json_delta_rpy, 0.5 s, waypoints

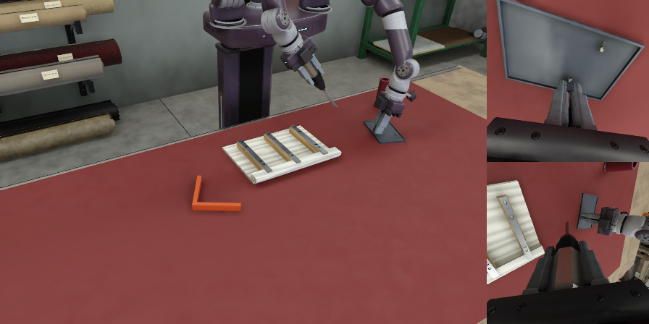R 439 -82 1002, 15 59 -80, -4 81 59, 33. L 515 163 783, -6 -25 -97, 97 -23 0, 8. Base. Camera 1409 -864 1543, -71 39 -58, 48 88 1

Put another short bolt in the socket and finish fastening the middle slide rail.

{"right": {"position": {"x": -0.1, "y": -0.2, "z": 0.9}, "rotation": {"roll": 0.1, "pitch": 0.0, "yaw": 0.0}, "grip": 0.00}, "left": {"position": {"x": 0.0, "y": 0.2, "z": -5.0}, "grip": 0.09}, "base": {"forward": 0.0, "left": 0.1, "turn_left": 0.0}}
